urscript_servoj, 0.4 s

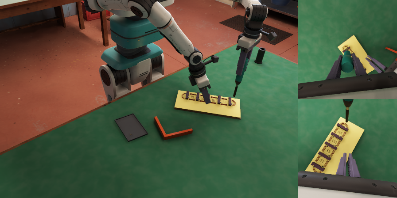R joints 106 -2 -145 86 -65 18 10, 504 36 77, 19 32 -93, 86 -51 0, 8. L joints 88 28 -86 74 -93 92 -125, 558 170 214, 0 -1 -100, 17 -99 0, 35. Torso joints 408. Base. Camera 1064 -785 854, -59 50 -63, 63 77 1
servoj([1.8481, -0.0300, -2.5254, 1.4957, -1.1280, 0.3107, 0.1749]) # right
rq_move(240) # right
servoj([1.5339, 0.4911, -1.5045, 1.2841, -1.6147, 1.6063, -2.1793]) # left
rq_move(186) # left
set_torso([0.408])
set_base([0.000, 0.000, 0.0000])

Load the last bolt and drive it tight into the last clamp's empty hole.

servoj([1.9078, -0.0238, -2.5468, 1.6022, -1.3907, 0.4705, 0.9844]) # right
rq_move(237) # right
servoj([1.5312, 0.4891, -1.4982, 1.2905, -1.6050, 1.6045, -2.1707]) # left
rq_move(207) # left
set_torso([0.406])
